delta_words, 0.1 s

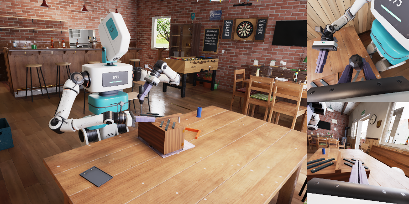R 14 471 1172, 96 11 27, 27 0 -96, 2. L -74 392 1365, -52 82 -25, -44 0 90, 34. Base. Camera 1457, 1 30 96, 100 -4 0

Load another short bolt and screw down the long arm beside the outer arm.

R right 0 close 2 L up 1 tipaway 0 close 10 B500500500
